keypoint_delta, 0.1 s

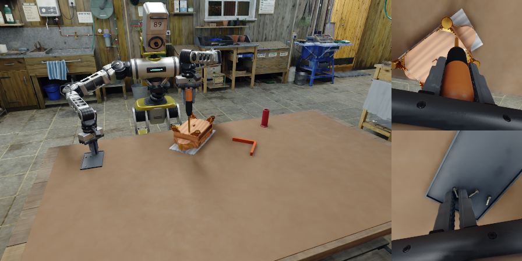R -514 632 1056, 0 100 0, -51 0 -86, 8. L -35 383 1115, 0 100 0, -96 0 -28, 33. Base. Camera 1407, 0 44 90, 100 0 0

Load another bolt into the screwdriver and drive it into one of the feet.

R500501500496500493504500507 L499501501532500509469500490 B500500500
